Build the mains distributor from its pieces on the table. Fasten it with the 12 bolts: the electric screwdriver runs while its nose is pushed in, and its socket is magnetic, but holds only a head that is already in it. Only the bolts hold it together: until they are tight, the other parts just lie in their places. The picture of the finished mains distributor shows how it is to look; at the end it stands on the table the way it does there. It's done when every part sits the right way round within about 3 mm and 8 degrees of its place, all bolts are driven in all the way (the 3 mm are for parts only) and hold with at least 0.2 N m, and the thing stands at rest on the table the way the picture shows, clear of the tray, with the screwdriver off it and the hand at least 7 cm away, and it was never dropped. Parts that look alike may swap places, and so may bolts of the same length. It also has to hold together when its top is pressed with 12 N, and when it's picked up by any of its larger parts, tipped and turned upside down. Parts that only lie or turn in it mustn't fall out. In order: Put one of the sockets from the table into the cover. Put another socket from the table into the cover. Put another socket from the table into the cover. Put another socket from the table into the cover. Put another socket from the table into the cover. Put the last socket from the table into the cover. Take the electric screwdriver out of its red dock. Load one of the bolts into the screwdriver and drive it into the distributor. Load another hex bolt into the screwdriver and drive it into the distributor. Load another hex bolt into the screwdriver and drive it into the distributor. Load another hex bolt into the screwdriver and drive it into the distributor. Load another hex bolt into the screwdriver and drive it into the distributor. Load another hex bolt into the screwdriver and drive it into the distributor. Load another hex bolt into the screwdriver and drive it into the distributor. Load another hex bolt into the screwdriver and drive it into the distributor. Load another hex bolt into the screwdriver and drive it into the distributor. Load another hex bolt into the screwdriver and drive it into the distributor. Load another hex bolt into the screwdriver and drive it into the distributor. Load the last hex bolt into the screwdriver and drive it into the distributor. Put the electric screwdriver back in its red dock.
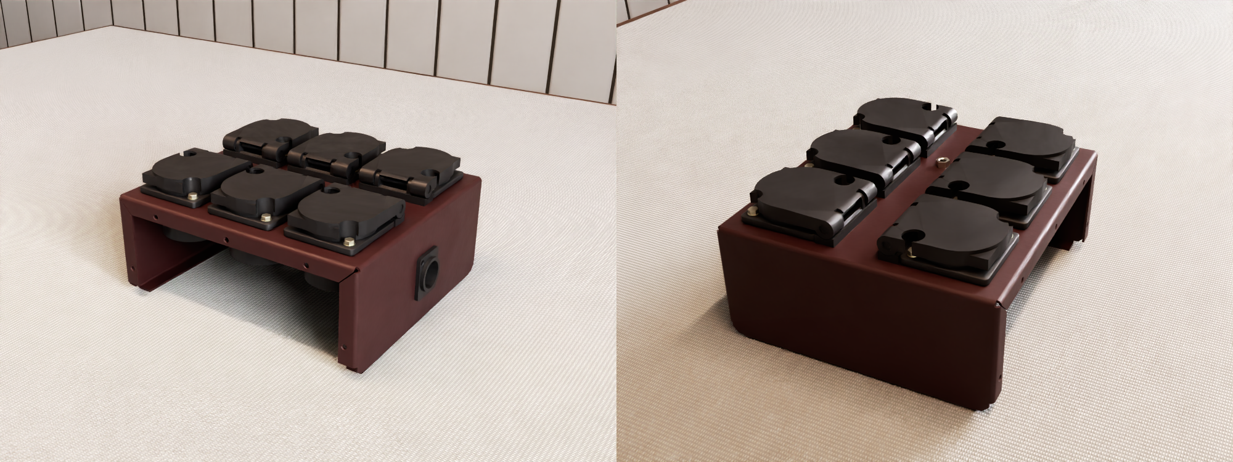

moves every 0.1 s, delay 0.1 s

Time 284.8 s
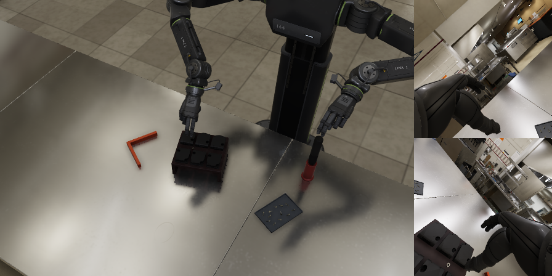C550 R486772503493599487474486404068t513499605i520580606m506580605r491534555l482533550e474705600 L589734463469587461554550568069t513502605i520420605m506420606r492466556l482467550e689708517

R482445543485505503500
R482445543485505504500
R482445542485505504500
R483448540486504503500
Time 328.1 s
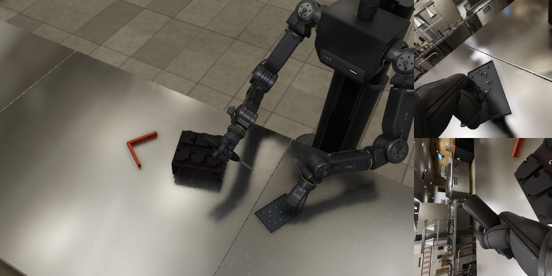C550 R511774466494475403425565488000t530554586i517530560m505528560r492525557l483524556e558786579 L573830453490599508563500578000t515469590i516453592m505464562r492466556l483467550e665791490

Lt500501500i500502500
Lt500499499i500502499r500500499
Rm499508487 L502501501t500497498i500503498m500500498r500500498l500500498
Lm500500497r500500497
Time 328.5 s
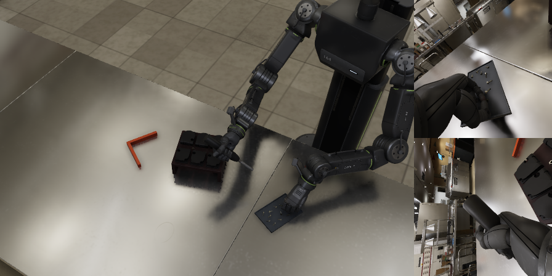C550 R511774466494475403425565488000t530554586i517530560m505528560r492525557l483524556e558786579 L573830453490599508563500578000t515467590i516456592m505464562r492466556l483467550e665791490

Ll500500498
Lm500500497r500500498l500500498
Lr500500498
Li501503498m500500498l500499499
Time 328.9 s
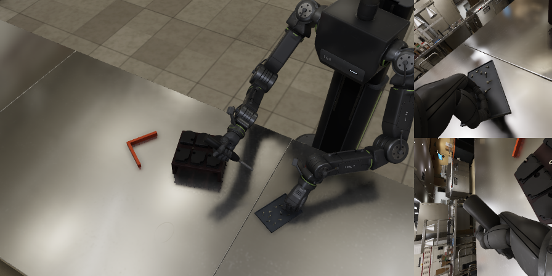C550 R511774466494475403425565488000t530554586i517530560m504528560r492525557l483524556e558786579 L573830453490599508563500578000t515467590i516456591m505464559r492466553l482467547e665791490

L501500501m500500498r500499498l500499499
L501499501l500499499
Rm500508486l498510482 L501497501m500499498r500499498l500499499
L501495501l500499499
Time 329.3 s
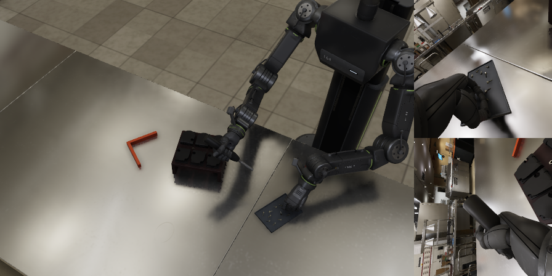C550 R511774466494475403425565488000t530554586i517530560m504528560r492525557l483524556e558786579 L573830453490599508563500578000t515466589i516456591m505463556r492465550l482466546e665791490

L501494501t500498500i500503499l500500499
L501493501i500502499
L501494501m500500501
Rm501508487 Lr499500501l500500501
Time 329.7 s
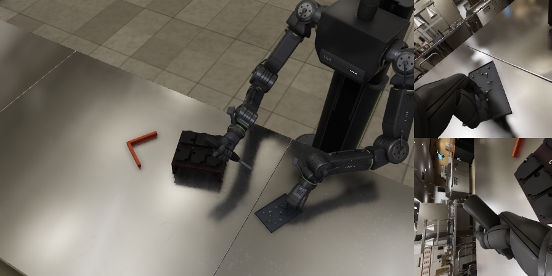C550 R511774466494475403425565488000t530554586i517530560m504528560r492525557l482524556e558786579 L573829453490599508563500578000t515467590i516456592m505462555r492465549l482466545e665790489

hold
Rl499511482 Lr500500501
Lm500501501
Lt500499499
hold
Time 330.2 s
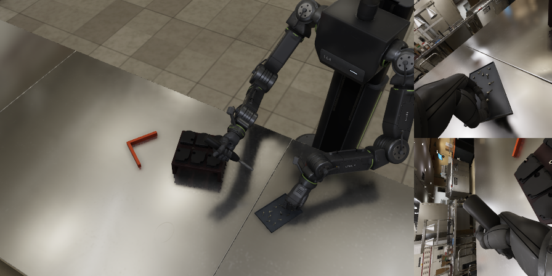C550 R511774466494475403425565488000t530554586i517530560m505528560r493525557l483524556e558786579 L573828453490599508563500578000t515466590i516456592m505463556r492465550l482466545e665790489

Rm500508486
Rr499511484
hold
hold
Rm499508487
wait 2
Lt501498500
hold
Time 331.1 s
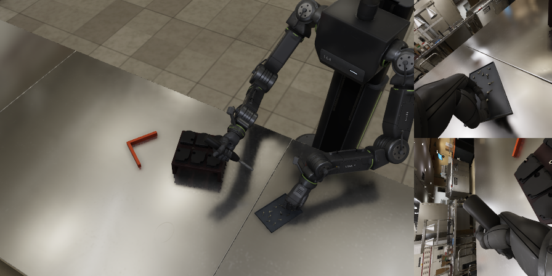C550 R511774466494475403425565488000t530554586i517530560m504528560r493525557l483524556e558786579 L573828453490599508563500578000t515467590i516456591m505464557r492465550l482466545e665790489

hold
hold
Rl498510482
hold
Rm500508487
hold
hold
Rt498509494
hold
Rl499511482
Rm501508487
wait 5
Rm500508487
hold
hold
hold
Rm499508487
L500496501
L500490502501499501500
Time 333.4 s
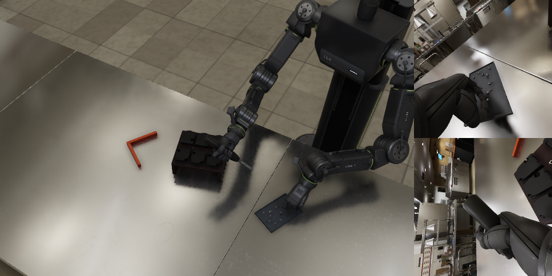C550 R511774466494475403425565488000t529554586i516530560m505528560r493525557l483524556e558786579 L573828453490599508563500578000t515466590i516456592m505464557r492465550l482466545e665790489

Rt499509494 L498485504502498503500
L495485507506496507500
L492488511509494511500
L490491513512492513500
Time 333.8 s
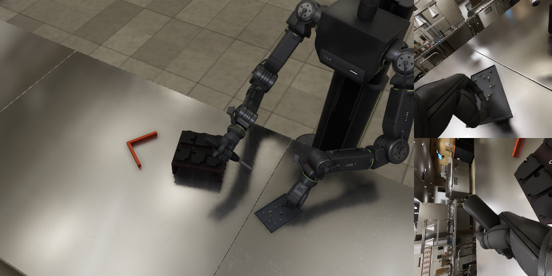C550 R511774466494475403425565488000t530554586i516530560m504528560r493525557l483524556e558786579 L572824454487599510561500579000t515466590i516456592m505464557r492465550l482466545e665790489

L490493515513491515500e500507510
L489493515514490515500
Rm500508487l498510482 L489494515514490516500
L488493515514490516500
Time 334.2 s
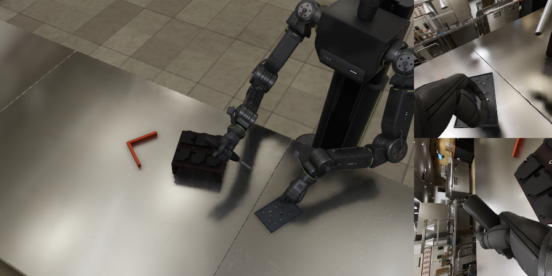C550 R511774466494475403425565488000t530554586i516530560m504528560r493525557l483524556e558786579 L568822459470593522553497584000t515466590i516456592m505464557r492465550l482466545e665793492

L489494515514490516500
L489493516514491516500
L489494515514491515500
L489495516514490515500
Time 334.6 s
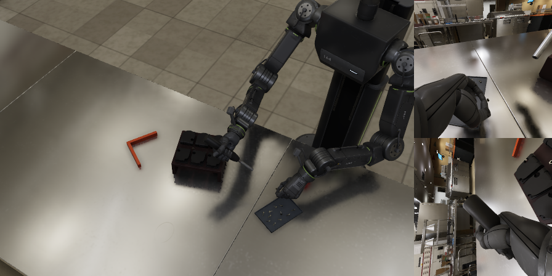C550 R511774466494475403425565488000t530554586i516530560m504528560r493525557l482524556e558786579 L563819464451581532545492589000t515466590i516456592m505464557r492465550l482466545e665796498

Rm501508487 L489496516513490515500
L490496515512491514500e498509518
L491496512511493512500e500506510
L494497509508494510500e502503503
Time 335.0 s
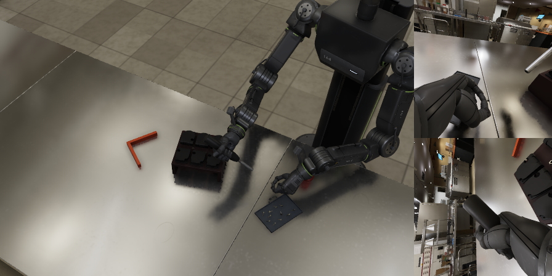C550 R511774466494475403425565488000t530554586i517530560m505528560r493525557l482524556e558786579 L559817469435566538537484592000t515466590i516456592m505464557r492465550l482466545e664800505

Rl499511481 L496498506506496507500
hold
Rm500508487
hold
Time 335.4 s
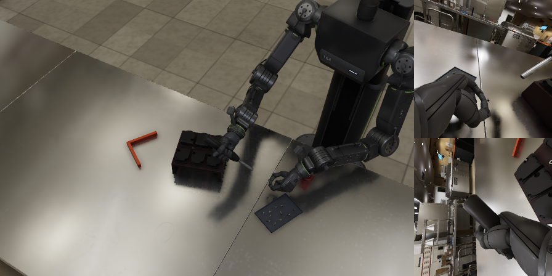C550 R511774466494475403425565488000t530554586i517530560m505528560r493525557l483524555e558786579 L557816471427556539533480592000t515466590i516456592m505464557r492465550l482466545e665801506

Lt499499499
Rm499508487r498511483
hold
Lt500498499
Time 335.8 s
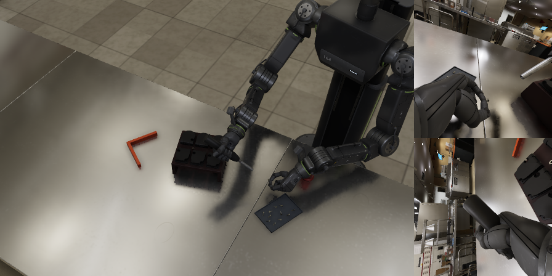C550 R511774466494475403425565488000t530554586i517530560m505528560r493525557l483524555e558786579 L557816471427556539533480592000t515466590i516456592m505464557r492465550l482466545e665801506

hold
Rl499511482
hold
Rr499511484
hold
Rm500508487
hold
Rl498510482
hold
hold
hold
Rm501508487l499511482
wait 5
Rm500508487
hold
hold
hold
Rt498509494m499508487
hold
hold
Rl499511483
hold
hold
hold
Rm500508487
hold
Rl498510483
hold
hold
R501499500502501500500 L497496501t501498500
R500500500504503499500 L491491502500499501500e491497497
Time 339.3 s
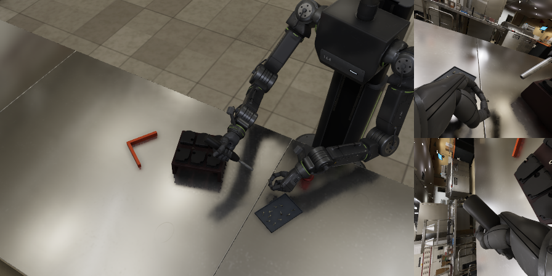C550 R511774466494475403425565488000t529554586i516530560m504528560r492525557l482524555e558786579 L557816471427556539533480592000t515466590i516456592m505464557r492465550l482466545e665801506

R499500500506505499500m501508487 L483484503501498502500e486493491
R499501500507506499500 L477478504501497502500e484489484
R499500500506505499500 L476477504502497502500t500499499e482487482
L479479504
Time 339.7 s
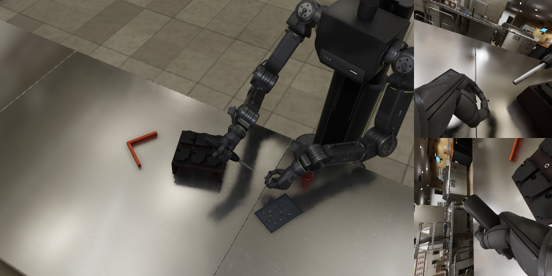C550 R511774466490480403425566494000t529554586i516530560m505528560r493525557l482524555e559786577 L552812472425554538532479592000t515466591i516456592m505464557r492465550l482466545e662799504

Rr499512485 L484484503
Rl499511482 L490489502
Rm500508487 L496494501
L499497501e499497495
